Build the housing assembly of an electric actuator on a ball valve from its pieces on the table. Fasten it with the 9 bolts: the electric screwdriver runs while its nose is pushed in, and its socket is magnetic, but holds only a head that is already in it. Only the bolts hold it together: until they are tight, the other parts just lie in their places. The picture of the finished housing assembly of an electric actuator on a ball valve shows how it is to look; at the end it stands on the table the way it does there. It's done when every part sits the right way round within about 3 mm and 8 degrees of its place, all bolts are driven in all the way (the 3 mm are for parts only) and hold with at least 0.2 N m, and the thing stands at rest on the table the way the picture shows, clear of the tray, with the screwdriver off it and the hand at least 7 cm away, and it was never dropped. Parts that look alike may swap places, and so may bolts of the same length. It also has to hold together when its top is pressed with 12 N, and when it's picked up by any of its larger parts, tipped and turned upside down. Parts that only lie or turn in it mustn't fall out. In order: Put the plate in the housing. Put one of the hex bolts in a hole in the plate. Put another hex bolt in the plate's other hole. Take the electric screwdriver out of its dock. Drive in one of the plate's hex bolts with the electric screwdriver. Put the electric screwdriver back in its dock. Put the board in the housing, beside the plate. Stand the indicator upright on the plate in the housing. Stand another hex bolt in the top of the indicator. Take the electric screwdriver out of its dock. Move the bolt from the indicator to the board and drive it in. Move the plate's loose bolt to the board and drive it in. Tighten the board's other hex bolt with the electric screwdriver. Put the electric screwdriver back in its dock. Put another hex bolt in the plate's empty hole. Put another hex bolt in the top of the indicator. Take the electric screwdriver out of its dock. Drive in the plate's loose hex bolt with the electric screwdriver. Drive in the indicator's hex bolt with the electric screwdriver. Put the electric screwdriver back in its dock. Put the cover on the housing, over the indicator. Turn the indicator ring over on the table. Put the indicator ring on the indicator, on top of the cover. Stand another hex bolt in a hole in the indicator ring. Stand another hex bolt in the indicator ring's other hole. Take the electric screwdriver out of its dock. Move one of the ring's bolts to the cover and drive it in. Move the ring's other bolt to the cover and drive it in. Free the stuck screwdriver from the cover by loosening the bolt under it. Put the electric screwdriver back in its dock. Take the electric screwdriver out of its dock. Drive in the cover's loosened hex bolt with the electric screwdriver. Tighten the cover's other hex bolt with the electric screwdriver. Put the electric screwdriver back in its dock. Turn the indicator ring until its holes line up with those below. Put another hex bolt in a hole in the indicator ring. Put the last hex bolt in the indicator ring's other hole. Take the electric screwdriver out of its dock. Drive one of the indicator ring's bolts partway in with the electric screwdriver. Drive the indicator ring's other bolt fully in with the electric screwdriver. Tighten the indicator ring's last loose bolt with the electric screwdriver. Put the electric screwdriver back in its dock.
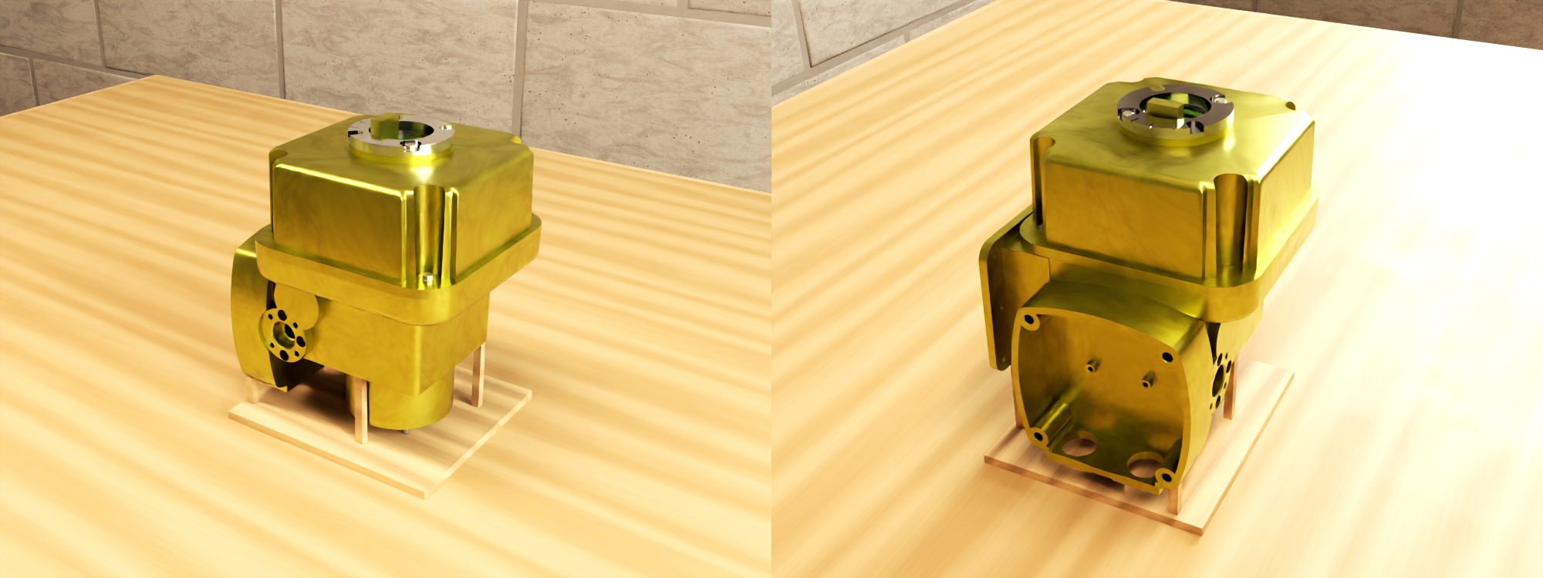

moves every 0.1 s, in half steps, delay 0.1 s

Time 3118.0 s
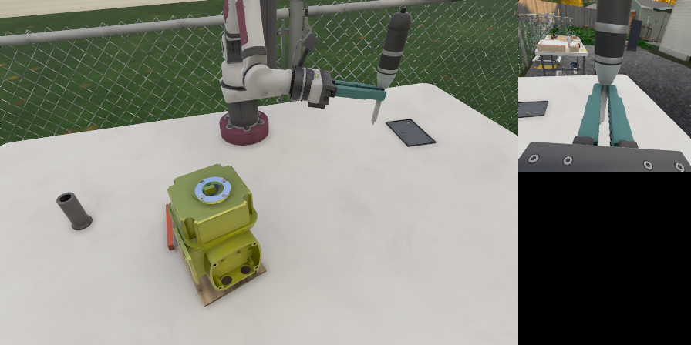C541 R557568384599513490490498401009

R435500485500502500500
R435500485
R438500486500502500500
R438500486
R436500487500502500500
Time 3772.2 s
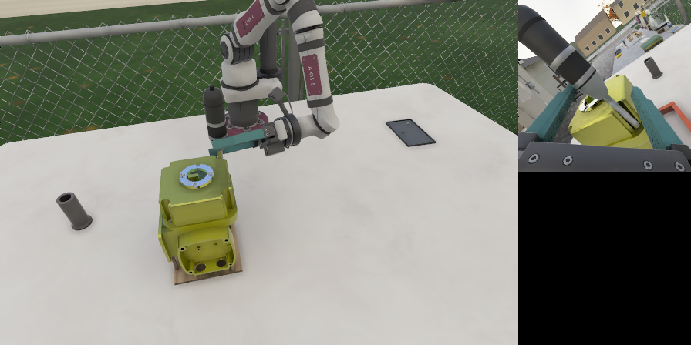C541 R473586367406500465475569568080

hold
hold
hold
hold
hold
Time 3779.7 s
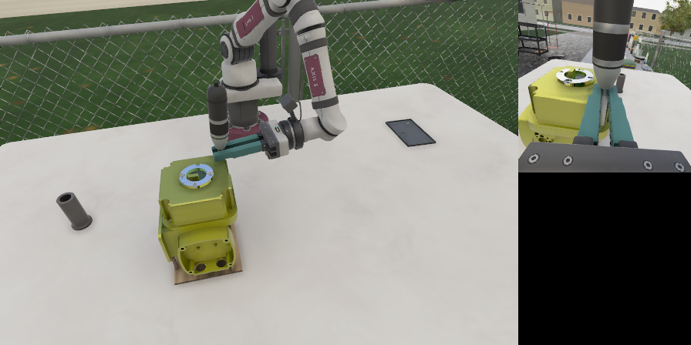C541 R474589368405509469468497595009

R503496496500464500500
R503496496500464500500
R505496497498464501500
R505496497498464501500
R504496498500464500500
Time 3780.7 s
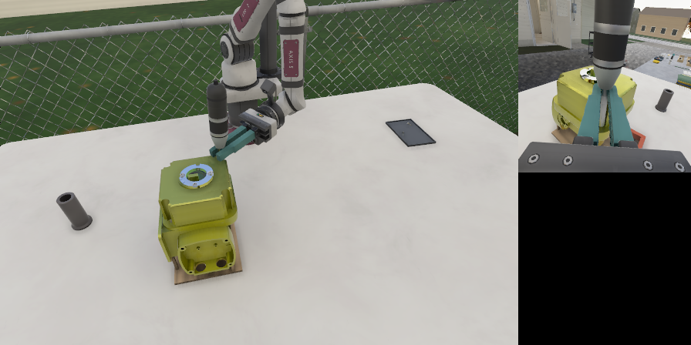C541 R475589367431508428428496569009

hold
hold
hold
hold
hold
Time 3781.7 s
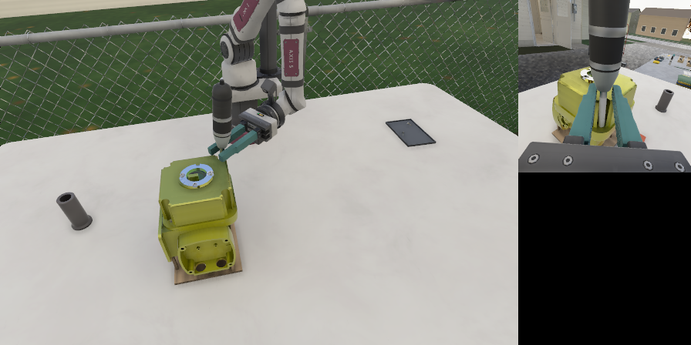C541 R475589367431508428428497569021

R496502502499522498500
R495502503499534498500
R495500503497538499500
R496500505497538499500
R497502506497538499500
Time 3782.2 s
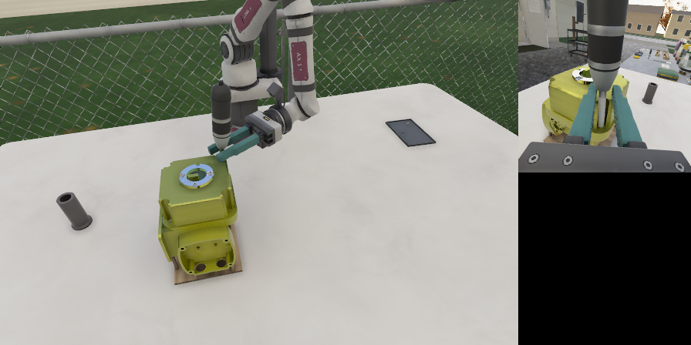C541 R474589368416508447446498584021

R496502505499538498500
R497500504499538498500
R497500504497538499500
R498500505497536499500
R499500507498536501500
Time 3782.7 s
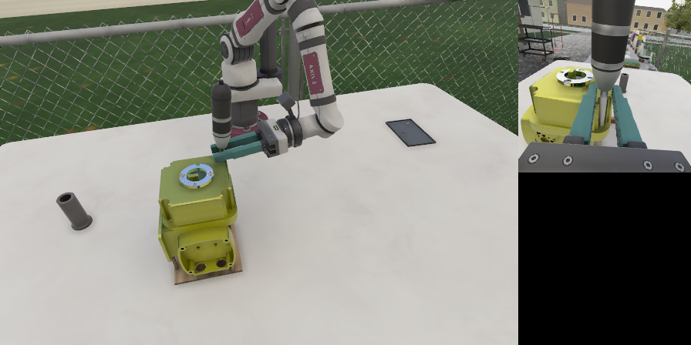C541 R473590369403509479479500598021

R500500504498536501500
R500500504498538501500
R500500504498538501500
R500500504496536502500
R500500504496536502500
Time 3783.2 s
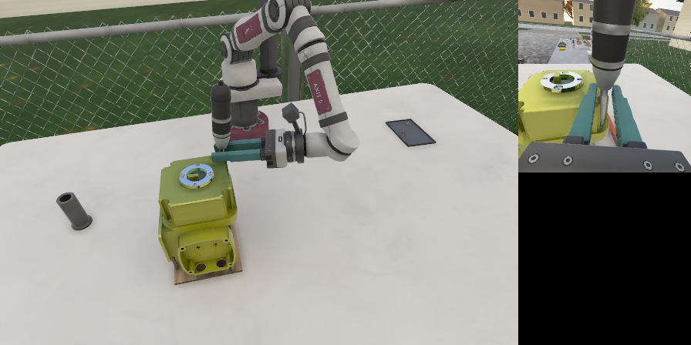C541 R474590371401509513513501599021

R499500503498530501500
R498502501500516500500
R500500500500504500500
R500500500
R500500500500498500478
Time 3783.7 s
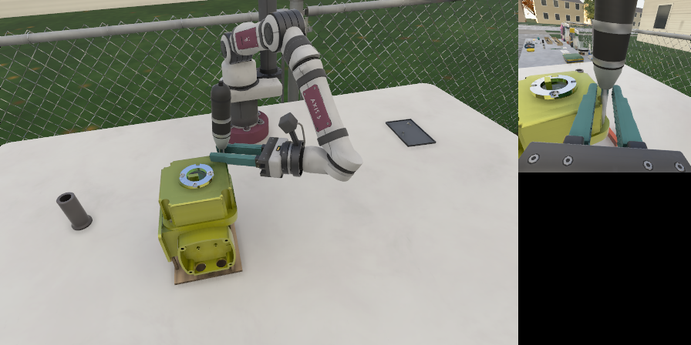C541 R474590371405510530530502595021

hold
R500500500500500500500
hold
hold
hold
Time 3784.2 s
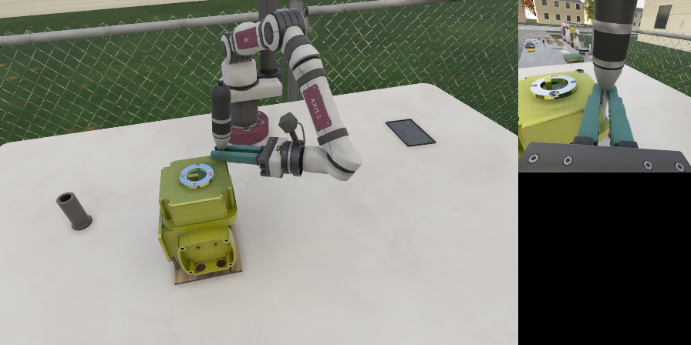C541 R474590371405509530530502595010

hold
hold
R500500500500494500500
R499498498500478500500
R498498496500466500500
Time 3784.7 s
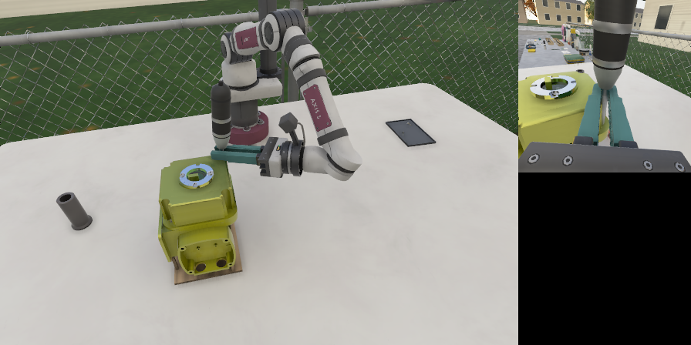C541 R474590371404509526526503596010

R500498496500462500500
R501498497500464500500
R501500497500464500500
R501500497500464500500
R501498497502464499500
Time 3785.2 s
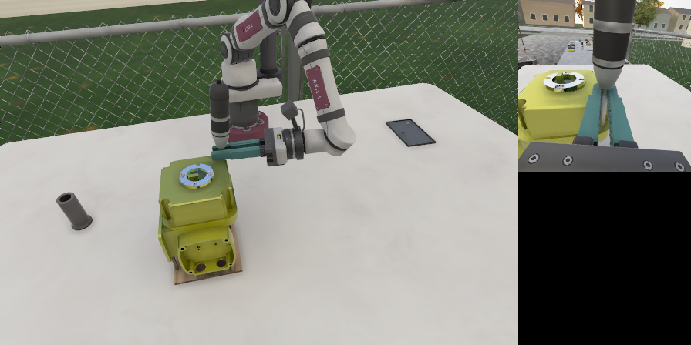C541 R473590370401509491492503600009

R501498497502464499500
R503500496502464499500
R503500496500464500500
R504498498503464501500
R504498498503464501500
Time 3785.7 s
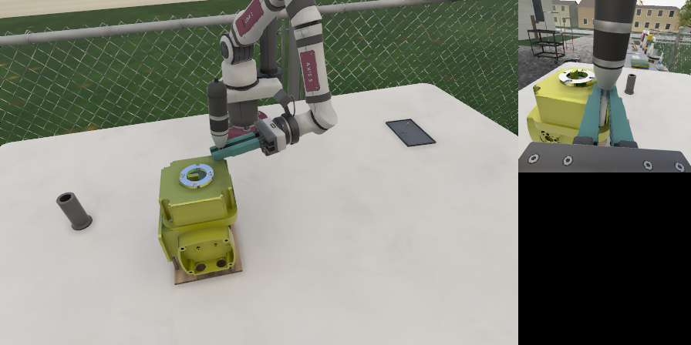C541 R473590369410508458458504591010

R502500499502464499500
R502500499500464500500
R500498500501464502500
R500498500503472501500
hold
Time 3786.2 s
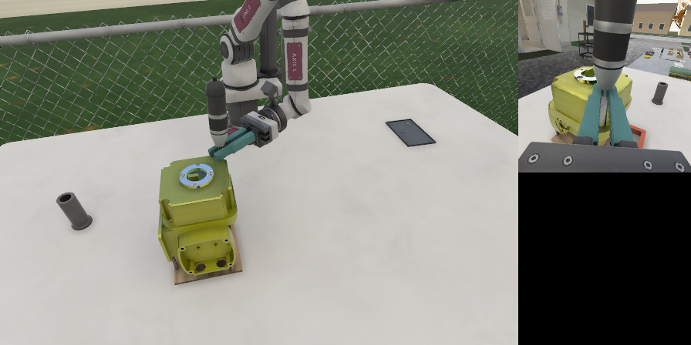C541 R474590367430508429429504571010

R499498503501498502500
hold
hold
hold
hold
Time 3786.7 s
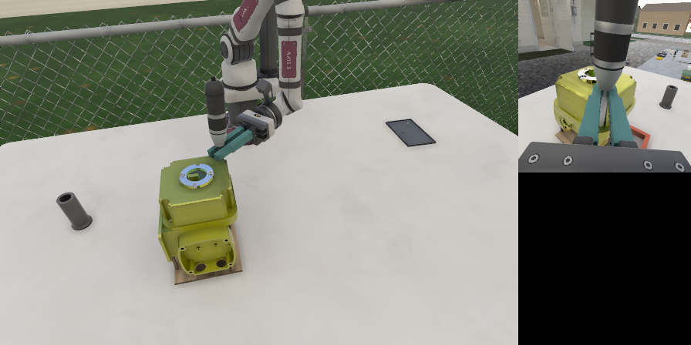C541 R474590367432508427427503568010

hold
hold
hold
hold
hold
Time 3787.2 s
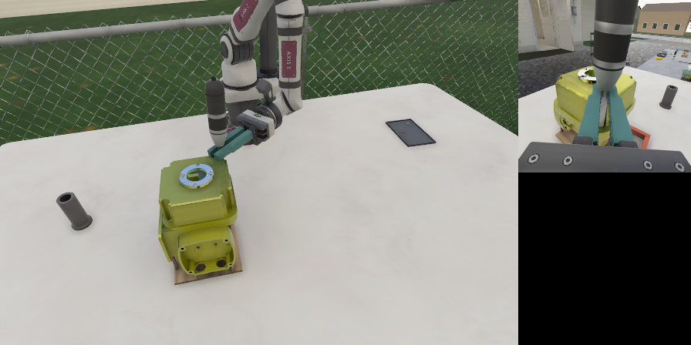C541 R474590367432508427427503568010

hold
hold
hold
hold
hold
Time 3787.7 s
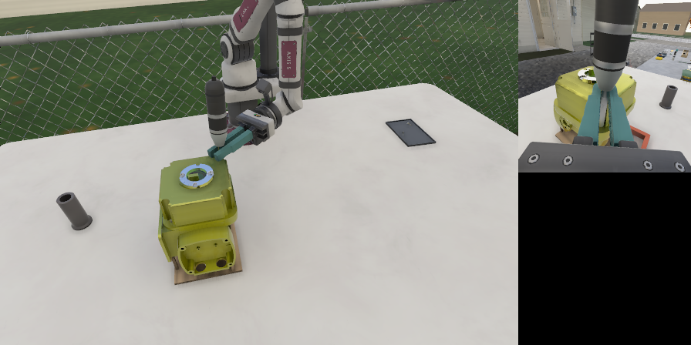C541 R474590367432508427427503568010

hold
hold
hold
hold
hold
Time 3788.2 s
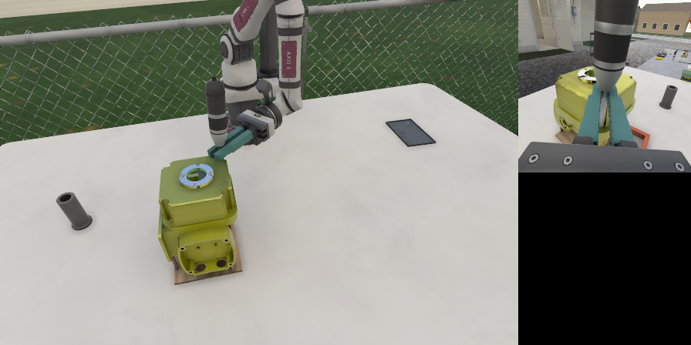C541 R474590367432508427427503568010

hold
hold
hold
hold
hold
